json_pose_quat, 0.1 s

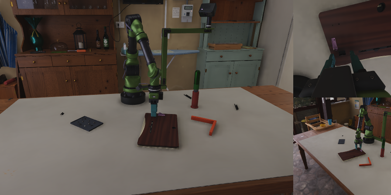R 293 91 42, 0 0 -100, 96 -26 0, 50. Camera 1257 -93 507, -92 14 -36, 15 99 0
{"arm": {"position": [0.293, 0.091, 0.042], "rotation": [0.000, -0.795, -0.607, -0.002], "gripper": 0.050}}

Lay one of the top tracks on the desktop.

{"arm": {"position": [0.293, 0.091, 0.056], "rotation": [0.000, -0.795, -0.607, -0.003]}}
